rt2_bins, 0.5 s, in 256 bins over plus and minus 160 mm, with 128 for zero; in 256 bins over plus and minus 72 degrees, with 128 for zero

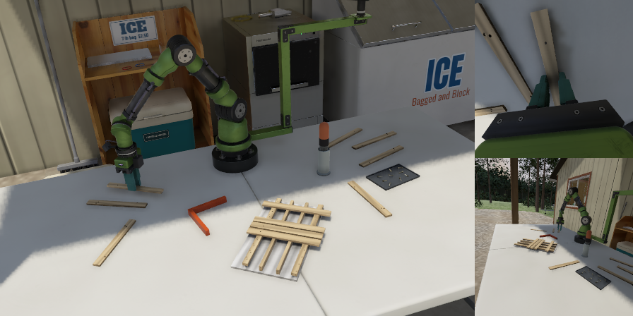R 67 -376 792, -1 0 -100, -83 56 0, 22. Camera 1477 -346 1622, -85 20 -49, 27 96 -8

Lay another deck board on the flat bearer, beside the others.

0 171 178 150 128 128 127 203
